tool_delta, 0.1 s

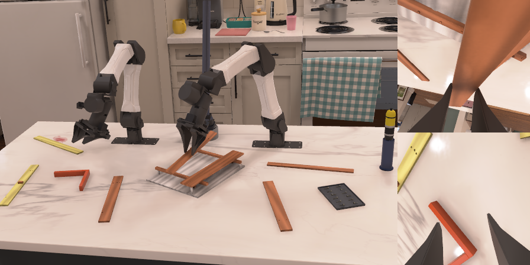R -506 772 1869, -47 86 -19, 51 44 73, 52. L -75 746 1658, -39 80 -45, 86 15 -48, 26. Camera 1634, -2 38 93, 100 6 0

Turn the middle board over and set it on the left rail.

R540513520487506497500 L524499505494498512495
